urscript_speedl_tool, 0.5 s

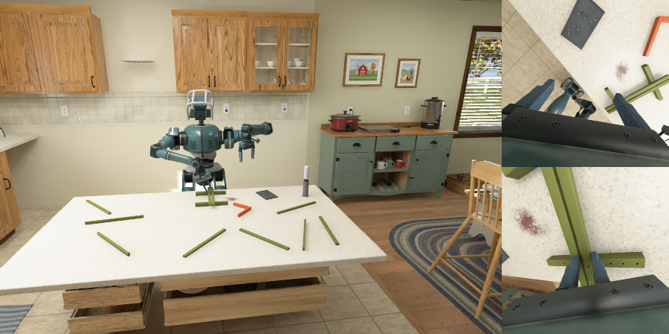R -288 761 2008, 34 94 5, -93 34 -14, 23. L -27 559 2080, 0 100 1, -66 0 -75, 110. Base. Camera 1568, 0 29 96, 100 0 0

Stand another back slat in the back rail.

speedl(in_tool([-0.001, -0.003, -0.003, 0.00, 0.00, 0.00]), a=5) # right
rq_move(202) # right
speedl(in_tool([0.000, 0.000, 0.000, 0.00, 0.00, 0.00]), a=5) # left
rq_move(0) # left
set_base([0.000, 0.000, 0.000])
